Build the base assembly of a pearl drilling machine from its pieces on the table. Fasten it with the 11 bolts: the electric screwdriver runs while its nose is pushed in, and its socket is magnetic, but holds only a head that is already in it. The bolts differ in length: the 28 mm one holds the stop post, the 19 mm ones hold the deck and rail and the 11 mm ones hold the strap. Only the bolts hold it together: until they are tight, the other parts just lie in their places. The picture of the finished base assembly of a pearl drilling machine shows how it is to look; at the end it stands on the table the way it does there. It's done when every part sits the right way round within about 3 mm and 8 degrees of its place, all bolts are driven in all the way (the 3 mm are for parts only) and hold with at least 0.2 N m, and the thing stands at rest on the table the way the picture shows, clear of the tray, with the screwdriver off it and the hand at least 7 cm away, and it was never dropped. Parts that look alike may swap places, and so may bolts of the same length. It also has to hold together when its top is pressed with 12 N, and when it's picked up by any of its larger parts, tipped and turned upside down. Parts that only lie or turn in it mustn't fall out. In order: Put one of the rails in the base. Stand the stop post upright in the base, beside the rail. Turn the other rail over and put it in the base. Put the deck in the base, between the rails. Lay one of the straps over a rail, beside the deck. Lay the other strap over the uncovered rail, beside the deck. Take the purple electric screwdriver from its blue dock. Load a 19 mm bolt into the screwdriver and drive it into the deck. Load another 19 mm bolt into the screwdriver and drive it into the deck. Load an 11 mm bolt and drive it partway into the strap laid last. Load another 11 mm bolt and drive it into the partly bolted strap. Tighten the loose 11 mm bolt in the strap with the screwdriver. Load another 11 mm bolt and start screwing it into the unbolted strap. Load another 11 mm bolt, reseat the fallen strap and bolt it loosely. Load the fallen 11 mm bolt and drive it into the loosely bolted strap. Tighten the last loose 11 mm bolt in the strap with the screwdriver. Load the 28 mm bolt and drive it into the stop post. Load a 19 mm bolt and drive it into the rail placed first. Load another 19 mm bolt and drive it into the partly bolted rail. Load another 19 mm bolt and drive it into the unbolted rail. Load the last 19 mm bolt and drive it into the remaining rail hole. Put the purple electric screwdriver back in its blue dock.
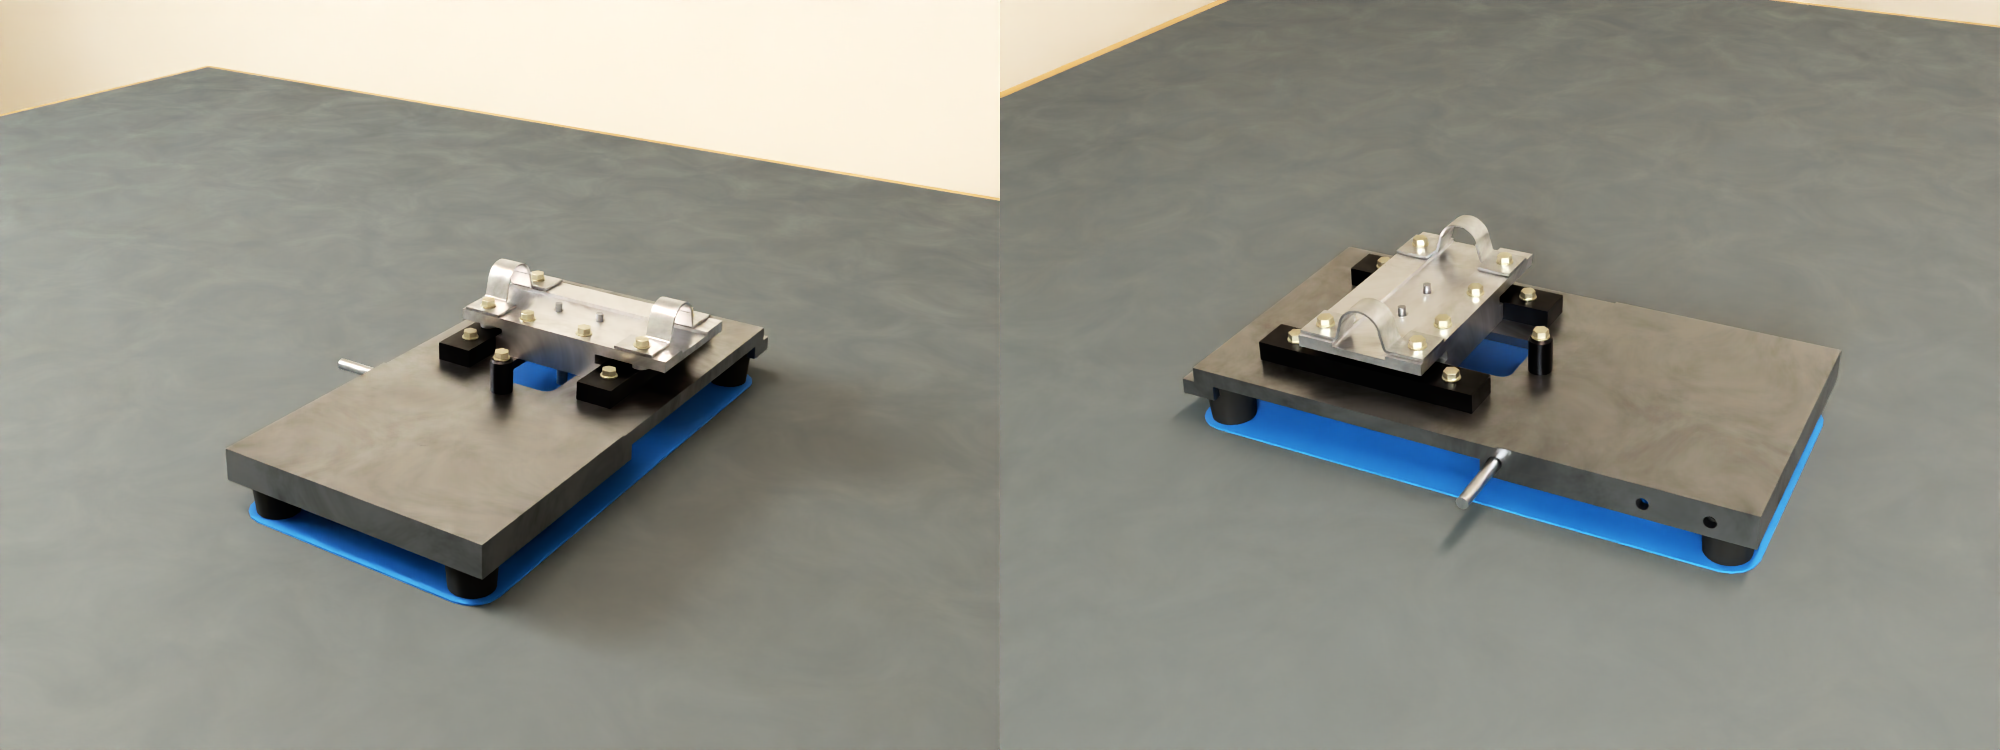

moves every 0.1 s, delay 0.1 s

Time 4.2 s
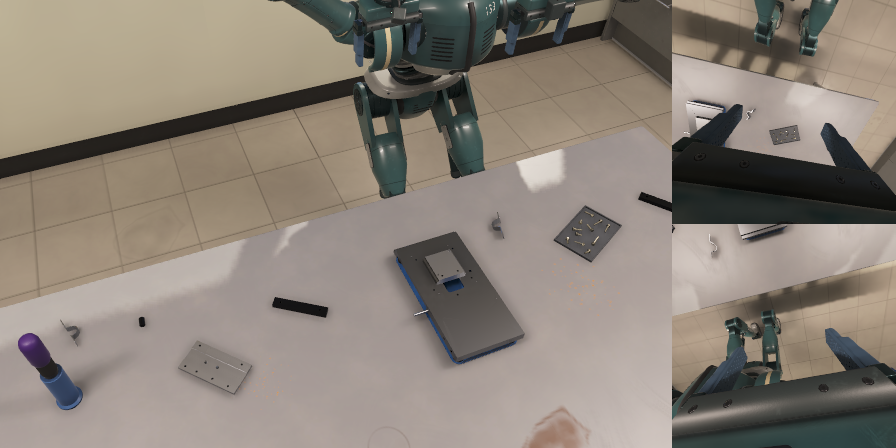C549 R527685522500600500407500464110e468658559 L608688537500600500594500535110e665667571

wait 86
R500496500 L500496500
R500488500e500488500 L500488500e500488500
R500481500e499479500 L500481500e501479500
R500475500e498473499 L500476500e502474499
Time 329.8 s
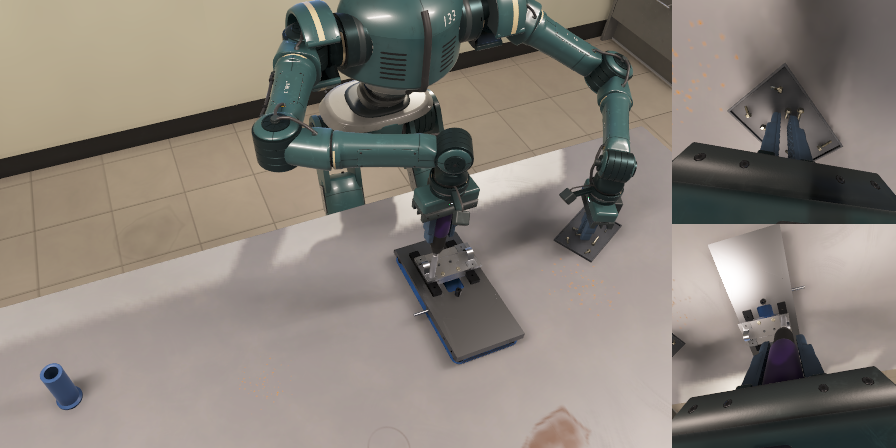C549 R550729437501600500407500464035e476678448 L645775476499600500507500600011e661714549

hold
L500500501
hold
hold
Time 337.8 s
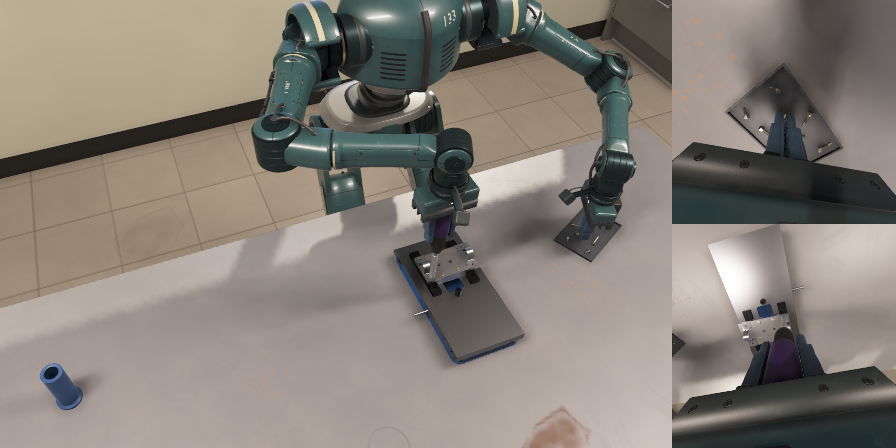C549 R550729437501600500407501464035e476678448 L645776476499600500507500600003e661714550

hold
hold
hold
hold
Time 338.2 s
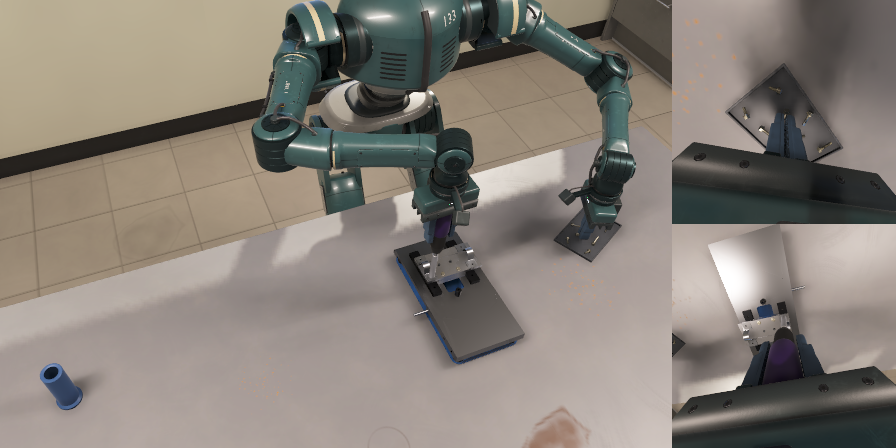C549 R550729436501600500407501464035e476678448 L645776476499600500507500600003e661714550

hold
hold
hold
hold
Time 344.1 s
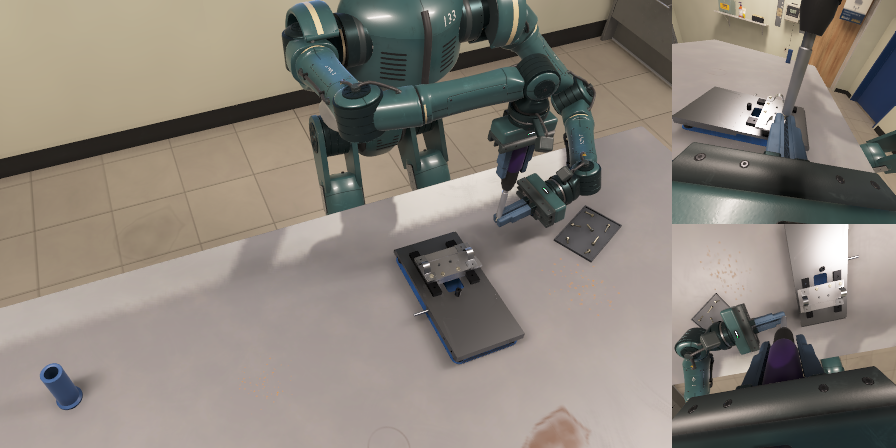C549 R585709460501600500407501464035e511667453 L585744460410521462461500592003e647735555

R499501500
R499499500
R499499500
hold
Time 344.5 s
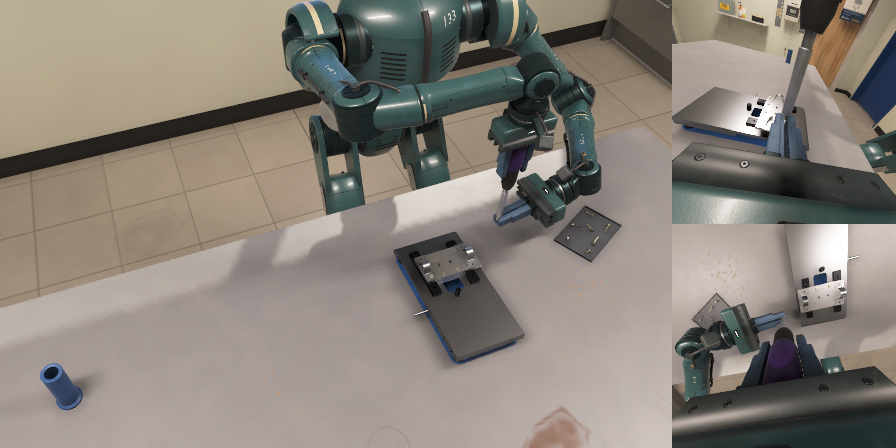C549 R585708460501600500407501464035e511666453 L585744460410521462461500592003e647735555

hold
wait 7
R499502500 L500499500500500500500
R498503500 L501499500501500498500
R498504500 L501499500502500495500
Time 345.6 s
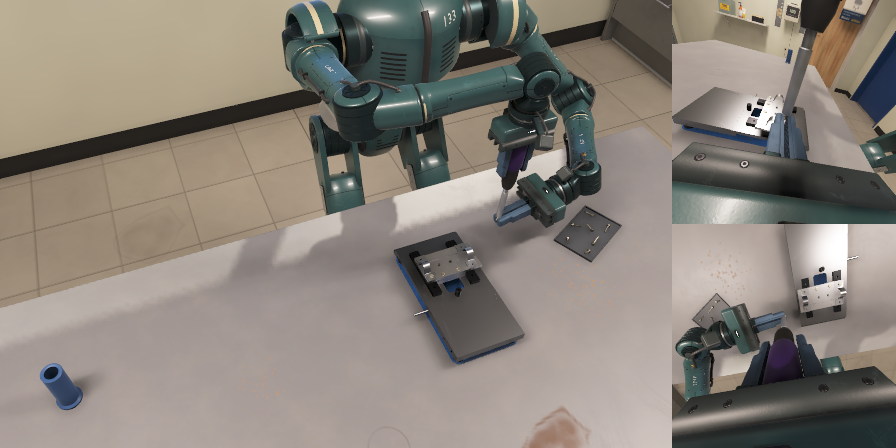C549 R585708460501600500407501464035e511666453 L585744460410521462461500592003e647735555

R498505499 L502498500503499494500
R499505500 L502498501503499495500
R499505500 L501498501502500496500
L501498500501500497500
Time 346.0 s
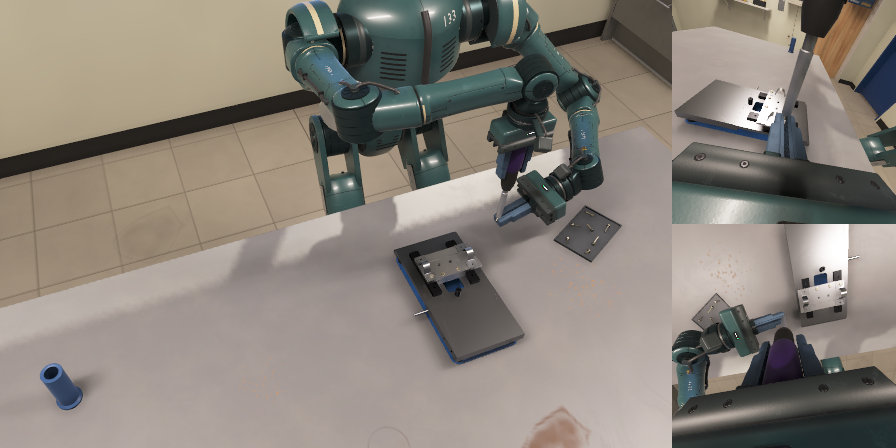C549 R585709460501600500407501464035e511667453 L585744460412530463461499592003e650732554

hold
L500498500500500500500
hold
R499502500
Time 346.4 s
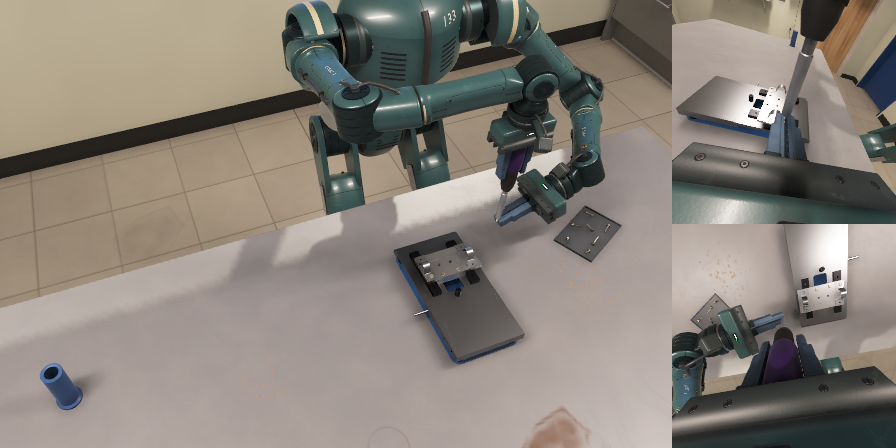C549 R585710460501600500407501464035e511667453 L585744460413534463461500592002e651731553

R499499500
R499496500
hold
R500499500
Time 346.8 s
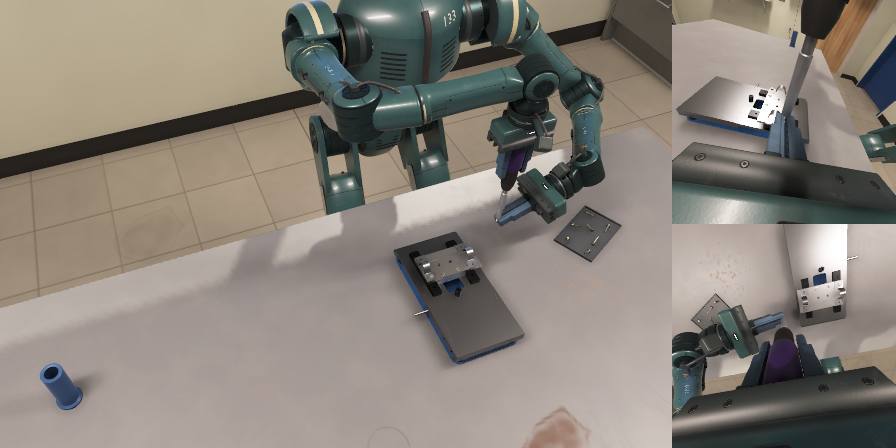C549 R585709460501600500407501464035e511667453 L585744460413533463461500592002e651731553

hold
hold
hold
hold
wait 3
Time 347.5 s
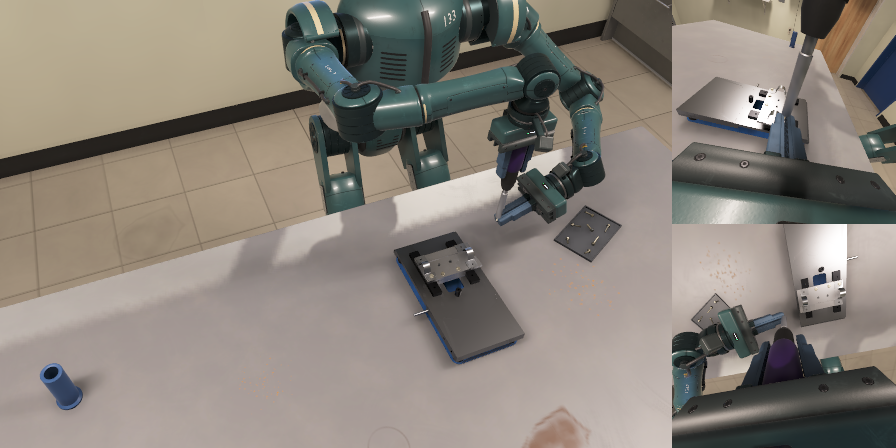C549 R585709460501600500407501464035e511667453 L585744460413533463461500592002e651731553

hold
hold
hold
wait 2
R499499500500500501500
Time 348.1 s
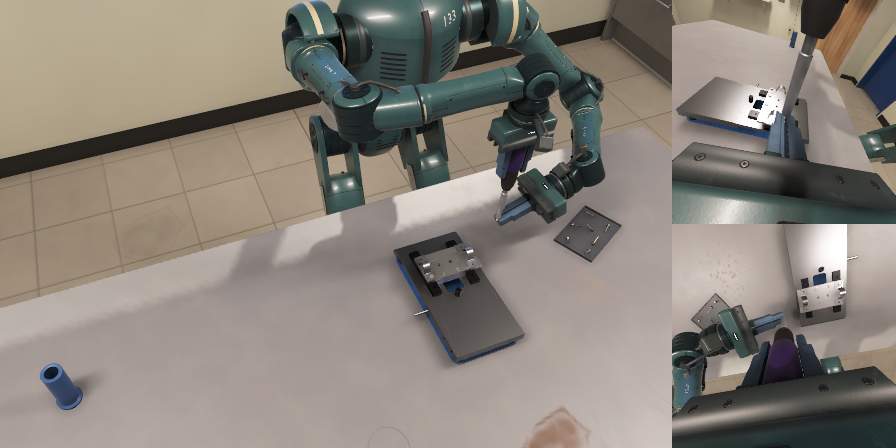C549 R585709460501600500407501464035e511667453 L585744460413533463461500592002e651731553

hold
hold
hold
hold
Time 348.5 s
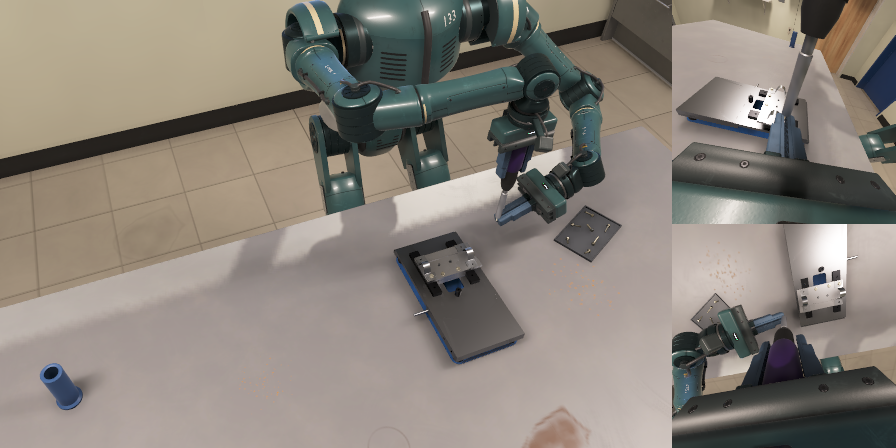C549 R585709460501600500407501464035e511667453 L585744460413533463461500592002e651731553

hold
hold
hold
hold
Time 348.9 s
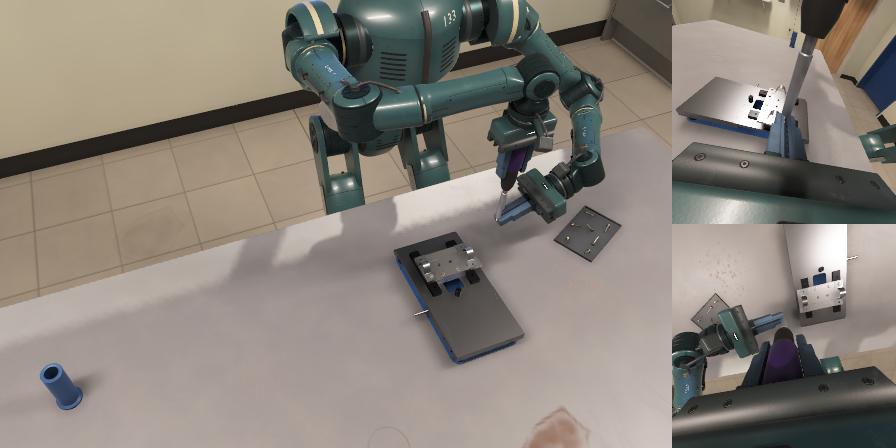C549 R585709460501600500407501464035e511667453 L585744460413533463461500592002e651731553

hold
hold
hold
hold
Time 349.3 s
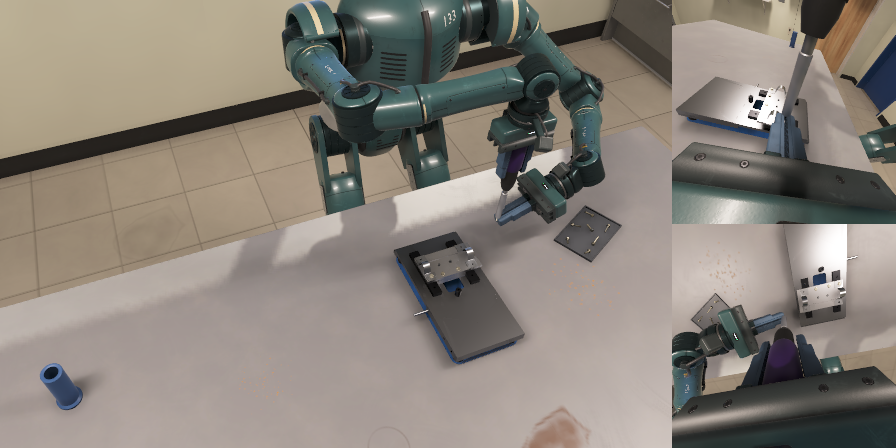C549 R585709460501600500407501464035e511667453 L585744460413533463461500592002e651731553

hold
hold
hold
hold
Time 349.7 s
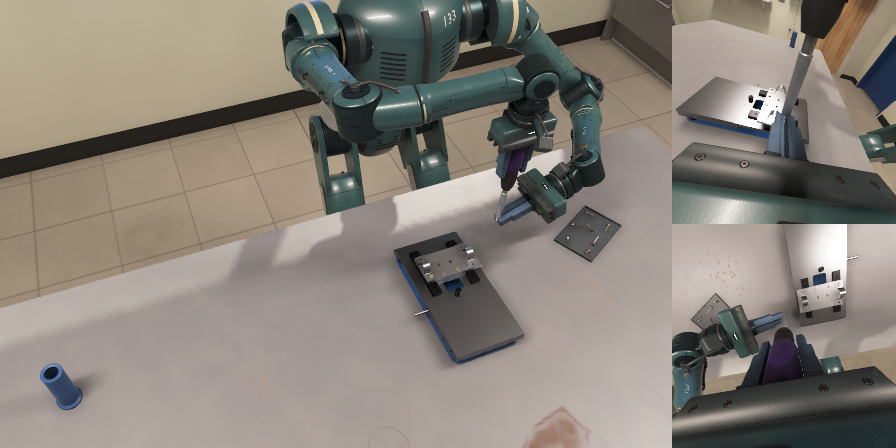C549 R585709460501600500407501464035e511667453 L585744460413533463461500592002e651731553

hold
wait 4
L500500500500500500514
L501500500500500500511
hold
